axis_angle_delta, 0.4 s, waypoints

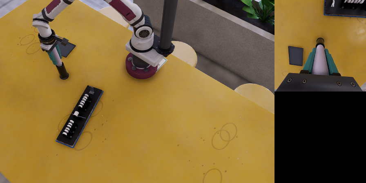R 301 -279 898, -1 0 -100, 97 25 -1, 29. Camera 673 495 1875, -41 -32 -85, -62 79 0

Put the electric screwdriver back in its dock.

position: 0.1 -0.1 -0.3; rotation: -0.65 -0.76 -0.08 0.3; gripper: 4.8
